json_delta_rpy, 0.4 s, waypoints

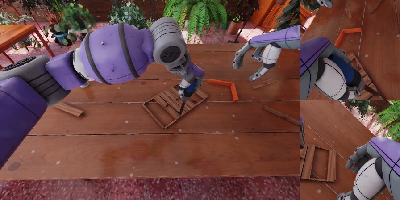R 485 -300 253, 0 0 -100, 98 21 0, 48, tips 15 15 124, 24 78 125, 6 78 125, -10 40 66. L 474 -134 167, 1 1 -100, -50 87 0, 27, tips 16 -26 124, 22 -69 125, 4 -67 124, -12 -64 122. Base. Head -1 50. Camera 184 -1 475, 64 -1 -77, -1 -100 0

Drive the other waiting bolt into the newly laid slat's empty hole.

{"right": {"position": {"x": -0.2, "y": -0.1, "z": -0.2}, "grip": 0.49, "thumb": {"thumb_x": 0.0, "thumb_y": 0.4, "thumb_z": 0.0}, "index": {"index_x": 0.0, "index_y": 0.2, "index_z": 0.0}, "ring": {"ring_x": 0.0, "ring_y": -0.2, "ring_z": -0.2}}, "left": {"position": {"x": 8.9, "y": 1.7, "z": 6.0}, "rotation": {"roll": -0.1, "pitch": 0.0, "yaw": 0.0}, "grip": 0.12, "thumb": {"thumb_x": 3.4, "thumb_y": -28.4, "thumb_z": -10.0}, "index": {"index_x": -2.1, "index_y": 19.6, "index_z": -5.8}, "middle": {"middle_x": -0.2, "middle_y": 6.7, "middle_z": -3.0}, "ring": {"ring_x": 0.0, "ring_y": -0.4, "ring_z": 0.0}}, "head": {"pan": -0.1, "tilt": 0.0}}
